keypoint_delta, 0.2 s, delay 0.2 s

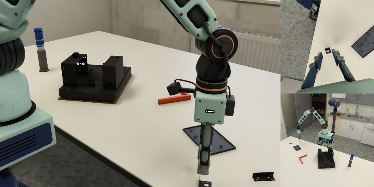R 147 437 573, 0 100 -1, 19 0 98, 40. Base. Camera 514, 0 42 91, 100 0 0

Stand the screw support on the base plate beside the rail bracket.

R500519501 B500500500
